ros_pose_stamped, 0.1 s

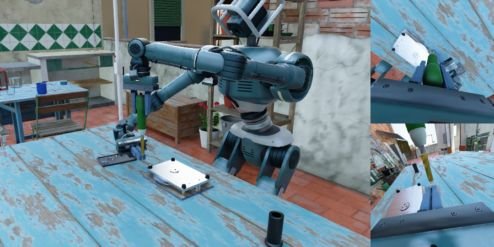R 517 -79 101, 17 98 -13, 98 -18 -1, 3. L 521 -61 277, 0 0 -100, 50 -87 0, 34. Base. Camera 1112 856 567, -62 -72 -30, -76 65 1
right_pose: {position: {x: 0.5166, y: -0.0785, z: 0.1015}, orientation: {x: -0.577, y: -0.480, z: -0.505, w: 0.426}}
right_gripper: {position: 0.0028}
left_pose: {position: {x: 0.5212, y: -0.0606, z: 0.2775}, orientation: {x: -0.967, y: -0.256, z: -0.003, w: 0.002}}
left_gripper: {position: 0.0343}
base: {forward: 0.0000, left: 0.0000, turn_left: 0.000}

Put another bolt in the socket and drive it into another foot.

right_pose: {position: {x: 0.5198, y: -0.0706, z: 0.1045}, orientation: {x: -0.577, y: -0.480, z: -0.505, w: 0.425}}
right_gripper: {position: 0.0000}
left_pose: {position: {x: 0.5210, y: -0.0605, z: 0.2786}, orientation: {x: -0.967, y: -0.256, z: -0.003, w: 0.001}}
left_gripper: {position: 0.0000}
